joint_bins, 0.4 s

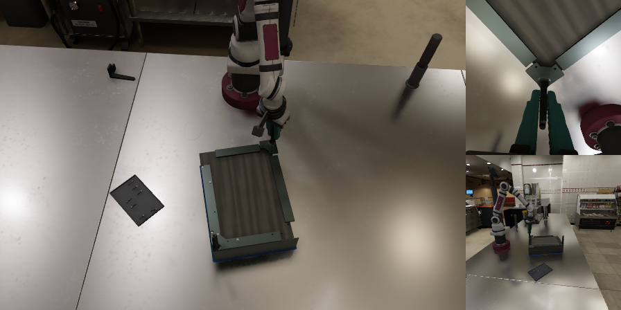R joints -13 17 122 -5 57 -157, 276 97 136, -15 9 -98, -52 -85 0, 11. Camera 981 36 1108, -54 -5 -84, -8 100 0

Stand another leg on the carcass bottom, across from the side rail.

128 129 128 129 126 128 1
